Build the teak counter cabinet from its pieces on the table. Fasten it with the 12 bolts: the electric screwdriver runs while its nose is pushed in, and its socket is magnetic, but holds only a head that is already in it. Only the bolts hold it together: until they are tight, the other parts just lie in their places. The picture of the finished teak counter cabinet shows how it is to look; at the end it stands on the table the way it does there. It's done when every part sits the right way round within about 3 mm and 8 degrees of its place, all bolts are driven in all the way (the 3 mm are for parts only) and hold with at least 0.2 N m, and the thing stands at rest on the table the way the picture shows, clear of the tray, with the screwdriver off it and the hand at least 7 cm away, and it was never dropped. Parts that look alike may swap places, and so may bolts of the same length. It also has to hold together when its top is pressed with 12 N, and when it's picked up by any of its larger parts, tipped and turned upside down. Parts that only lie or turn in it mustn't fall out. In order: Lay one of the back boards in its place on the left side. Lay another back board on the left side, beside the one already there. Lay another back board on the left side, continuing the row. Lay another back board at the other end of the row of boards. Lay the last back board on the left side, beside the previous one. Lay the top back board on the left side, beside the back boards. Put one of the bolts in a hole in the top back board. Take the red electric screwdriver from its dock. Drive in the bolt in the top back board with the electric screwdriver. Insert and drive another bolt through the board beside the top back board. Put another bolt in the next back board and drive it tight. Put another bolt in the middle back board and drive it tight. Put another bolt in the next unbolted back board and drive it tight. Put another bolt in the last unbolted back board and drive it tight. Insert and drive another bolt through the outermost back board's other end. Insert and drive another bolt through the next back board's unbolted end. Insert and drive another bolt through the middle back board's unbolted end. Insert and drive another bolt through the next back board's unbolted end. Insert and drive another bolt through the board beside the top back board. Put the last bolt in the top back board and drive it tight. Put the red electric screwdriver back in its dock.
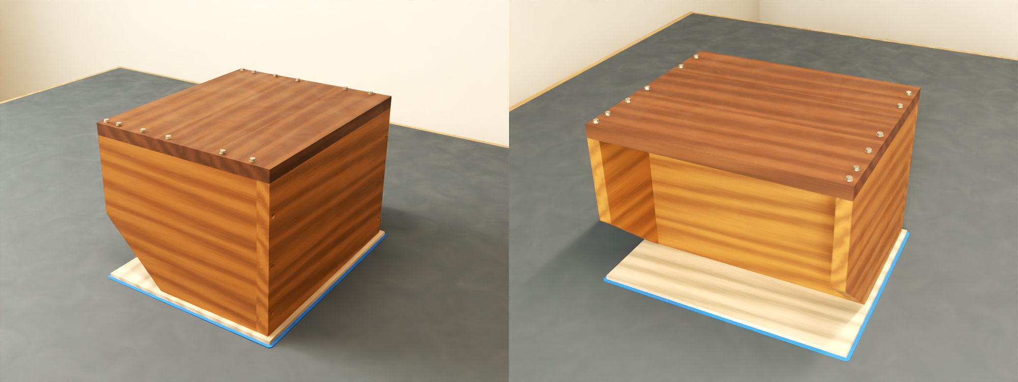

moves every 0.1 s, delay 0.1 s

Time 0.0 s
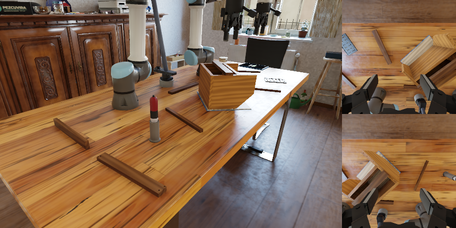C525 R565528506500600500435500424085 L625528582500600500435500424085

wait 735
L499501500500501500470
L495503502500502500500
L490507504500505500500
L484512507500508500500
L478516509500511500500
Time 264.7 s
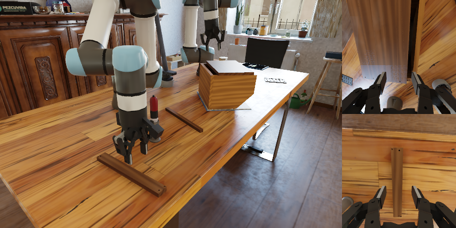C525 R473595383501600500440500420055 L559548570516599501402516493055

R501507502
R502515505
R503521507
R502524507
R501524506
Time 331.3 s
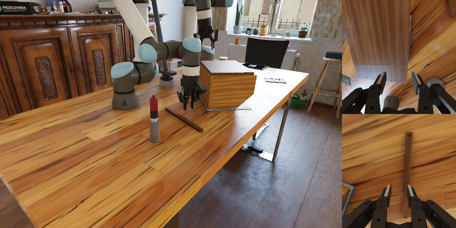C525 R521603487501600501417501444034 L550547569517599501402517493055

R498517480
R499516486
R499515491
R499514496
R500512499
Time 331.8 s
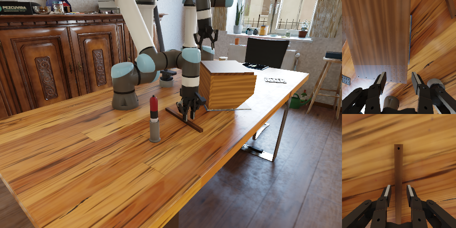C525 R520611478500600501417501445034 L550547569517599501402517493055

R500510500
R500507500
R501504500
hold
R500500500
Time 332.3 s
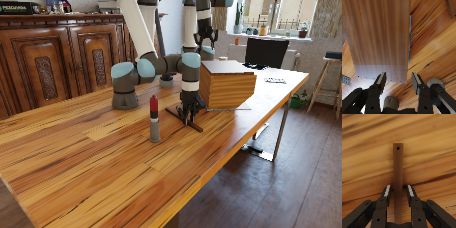C525 R520615478500600500417501444034 L550547569517599501402517493055

R500500500500500500466
R500500500
hold
hold
hold
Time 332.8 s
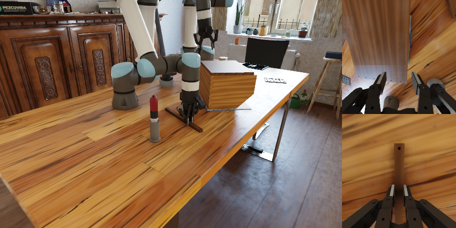C525 R520615478501600500417501445016 L550547569517599501402517493055

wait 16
L500500500500500500480
R500498500 L501499500500500502500
R500494500 L503498501499500504500
R501487502 L505495502497501506500
R503481504501500498500 L507492502496501509500
R507474508502500495500 L510488502495501513500
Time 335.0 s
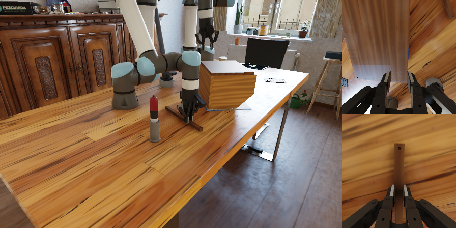C525 R520613479501600500417501444016 L551546569511599499401511494035

R511468512503499493500 L511487503495501516500
R514463517504499490500 L512485504494502517500
R514462521505498488500 L513486503493502517500
R517459524505498485500 L514486503493502518500
R519460526506498485500 L513486503494501518500
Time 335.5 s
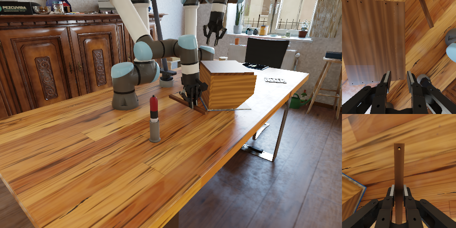C525 R526595486516599505419516444016 L557539571484598489401483497035

R521458527506498484500 L513484504493501518500
R521459526506498484500 L513485504493502517500
R522458525506497484500 L513485504493502518500
R521459525506497484500 L513486503494502518500
R521458525506498484500 L513485503494502518500
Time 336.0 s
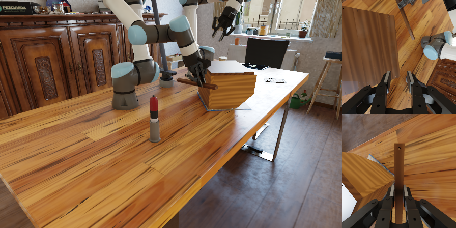C525 R535575499540591513428540443016 L563532572456587479410456503035

R520458525506498484500 L513484503493502517500
R519458525506498484500 L513485504493501517500
R519456526505498483500 L513486505494501518500
R519457526505498483500 L514486504494502518500
R520457526505498483500 L514485503493503518500
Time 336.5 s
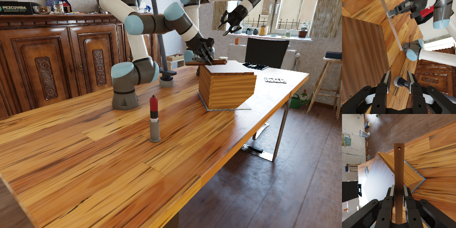C525 R546553512563574523445563446016 L570524575431565470429431513035

R521457526505498483500 L514485504493502518500
R521457526505498483500 L514485504493502518500
R520456527505498482500 L514486505493503519500
R520457526505499482500 L513486504494503519500
R520458526504499483500 L513485504494503518500
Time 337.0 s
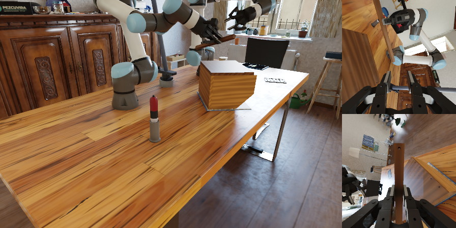C525 R558527528582548530470582451016 L579515577412532465457414527035

R520458526504499483500 L513485504493503518500
R518458525505499482500 L512487503494503516500
R516459524505498483500 L510489503495502514500
R515463522504498485500 L507492503496502511500
R513469518503499487500 L504495502497502508500
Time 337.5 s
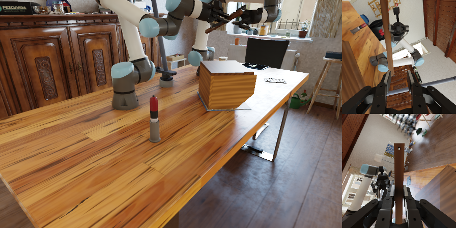C525 R567505541592521533495590457016 L585507579407503464483409537035

R510478513503499489500 L502497501
R507486509502499493500
R504493505501499496500 L500500500500501501500
R502498501501500498500 L499500500
hold
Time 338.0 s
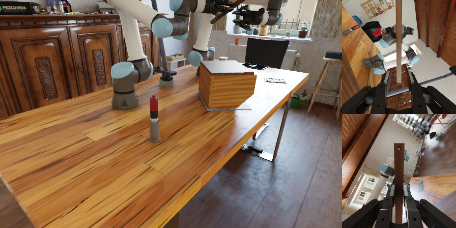C525 R572494548594505535510591460016 L587506579406495466490409540035

hold
hold
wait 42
L499500500500500500503
L495501499500500500503
L490501497500500500497
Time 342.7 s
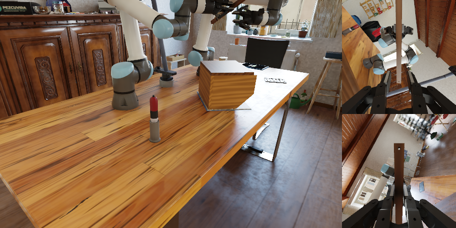C525 R572494548594504535510591460016 L586506579406495466490409540036

L482499493
L476498491500499501500
L474497491
L476498492
L481498493
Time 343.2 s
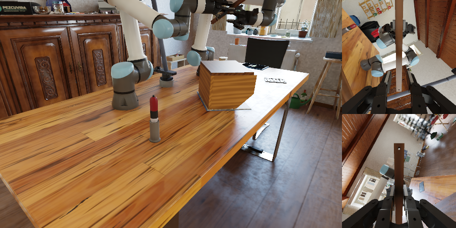C525 R572494548594504535510591460016 L576505576406494466491409540033

L486499494
L491499496
L493500498
hold
hold
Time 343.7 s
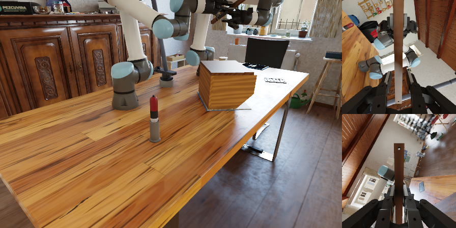C525 R572494548594504535510591460016 L569505573406494466491409540033

hold
L500500500500500500467
hold
hold
hold
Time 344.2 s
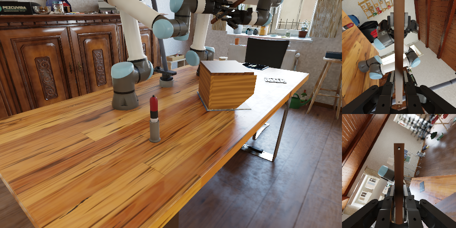C525 R572494548594504535511591461016 L569505573406494465491409540016

hold
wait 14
R500500500500500500519
hold
hold
hold
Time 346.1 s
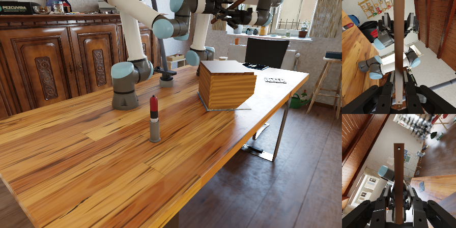C525 R572494548594504535510591461035 L569505573406494465491409540016

hold
R497500499
R494500497
R487500494499500500500
R481500492499500500517
R475501489499502501500 L501502500500500499500
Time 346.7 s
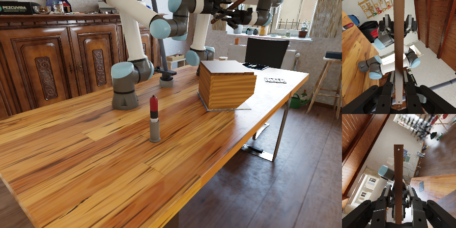C525 R570494547594504535510591460035 L569505573406494465491409540016

R472505484498504503500 L504505499502500497500
R472509479496506504500 L506509500503500494500
R472513474494509505500 L508512500505501491500
R473518471493512507500 L511517500506501488500
R473521469492513509500 L514521500508501486500
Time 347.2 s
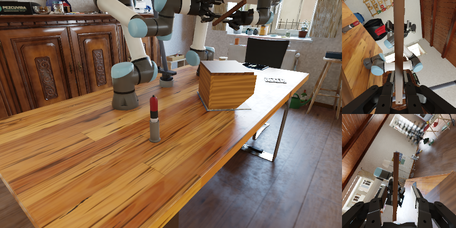C525 R554497537596510526503589454052 L571509573406503466485408536016

R474523467491513511500 L516523499509500484500
R475524466490514512500 L517525499509500483500
R475524465490513513500 L517525500509500482500
R473523465491512514500 L518524500509500482500
R473524465491510515500 L518523500509500482500
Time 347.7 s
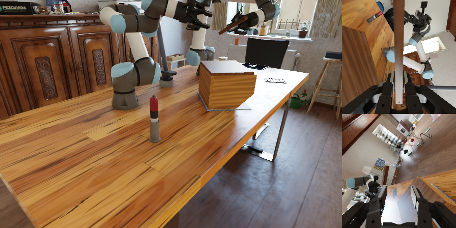C525 R541510519596529501477579443052 L580521572410533471460411522016

R474524466492509516500 L517523500509500483500
R475524466493508517500 L517524501508500482500
R475523466493507518500 L517525501508500482500
R473523466493506519500 L518525501508500482500
R473522466494504519500 L519525500509500483500
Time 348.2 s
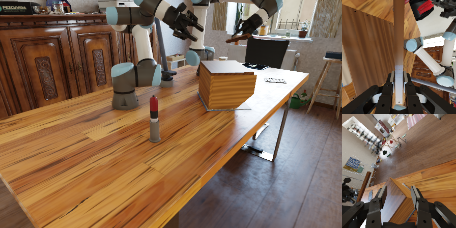C525 R527523501583552481449560439052 L589534573425563479435425509016

R474522467496503519500 L519525500508499482500
R474523467497502520500 L518525501508499482500
R474523467497500520500 L517524501508499482500
R475522467498499520500 L516523500508500483500
R474522467500498520500 L514523500506500485500
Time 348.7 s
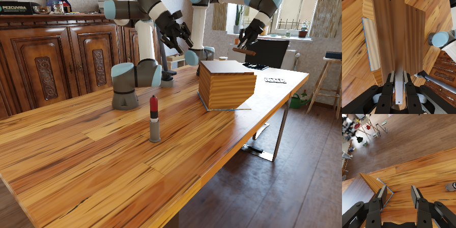C525 R513535483561575474431534437052 L600548573448585490415448498016

R472523467501497520500 L513523501505499487500
R472523468502496519500 L509521501504500490500
R473522468503495518500 L506518500503500493500
R474522469504494518500 L504513499501500496500
R475521469505493517500 L502508499500500498500
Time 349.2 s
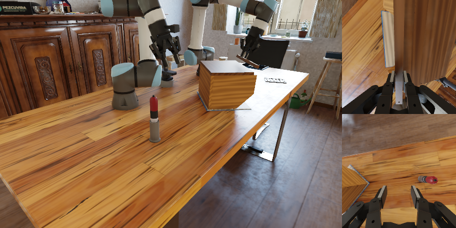C525 R499547466534592480428512432052 L605559573466594498406466494016

R474522468506492516500 L500505500
R474522469507492515500
R478519474507493514500
R481515478506493512500
R487510483503495509500
